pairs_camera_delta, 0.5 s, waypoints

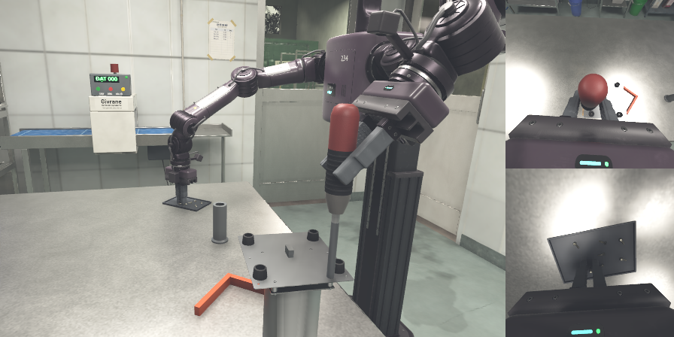R -255 115 1234, -2 97 26, 85 15 -51, 9. L 105 -1 419, -68 73 9, -16 -26 95, 33. Base. Camera 447, 3 -97 -25

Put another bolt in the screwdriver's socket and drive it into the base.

R: position x=+0 y=+1 z=+1 rotation rx=-0.1 ry=+0.0 rz=+0.1 grip=+1 | L: position x=+1 y=-16 z=-4 rotation rx=+0.0 ry=+0.0 rz=+0.3 grip=-33 | base forward=+0 left=+0 turn_left=+0.0
